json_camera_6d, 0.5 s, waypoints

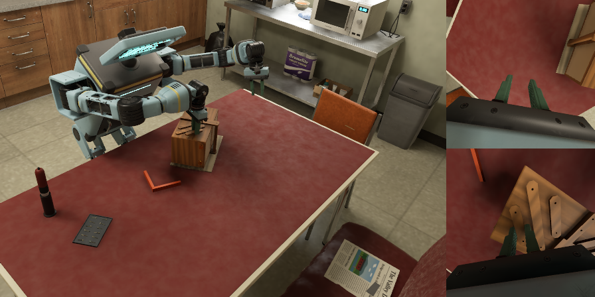R -126 -83 1765, -9 81 58, -54 -53 65, 18. L 168 -271 1875, 10 88 46, -97 -2 25, 34. Base. Camera 1174, 8 -80 -59
{"right": {"position": [-0.126, -0.083, 1.765], "rotation": [-0.836, 0.258, -0.484, -0.541, -0.531, 0.652], "gripper": 0.018}, "left": {"position": [0.168, -0.271, 1.875], "rotation": [-0.233, 0.465, -0.854, -0.968, -0.023, 0.251], "gripper": 0.034}, "base": [0.000, 0.000, 0.000]}

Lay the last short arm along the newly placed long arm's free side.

{"right": {"position": [-0.127, -0.074, 1.772], "rotation": [-0.837, 0.258, -0.483, -0.540, -0.531, 0.653], "gripper": 0.000}, "left": {"position": [0.168, -0.271, 1.875], "rotation": [-0.233, 0.465, -0.854, -0.968, -0.022, 0.251], "gripper": 0.034}, "base": [0.000, 0.000, 0.000]}
